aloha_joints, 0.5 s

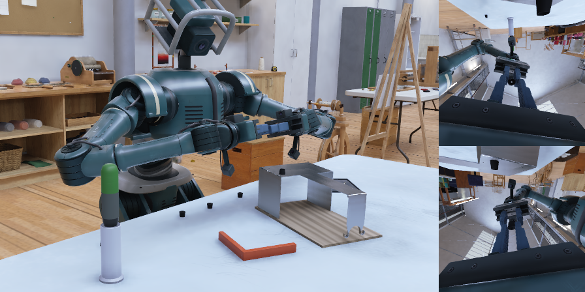R joints 47 63 -44 115 -27 48 -88, 398 -104 240, -1 100 -1, -96 -1 -29, 15. L joints 68 38 -71 115 -45 21 -73, 399 -76 234, 0 -100 0, 96 0 28, 27. Torso joints 255. Base. Camera 1180 -1194 465, -63 75 -20, 76 65 2
[1.192, 0.670, -1.245, 1.999, -0.785, 0.364, -1.277, 0.24, 0.823, 1.096, -0.765, 2.013, -0.466, 0.846, -1.541, 0.14, 0.255, 0.000, 0.000, 0.000]

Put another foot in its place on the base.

[1.186, 0.668, -1.239, 1.994, -0.785, 0.368, -1.286, 0.09, 0.823, 1.096, -0.765, 2.013, -0.466, 0.846, -1.541, 0.10, 0.255, 0.000, 0.000, 0.000]
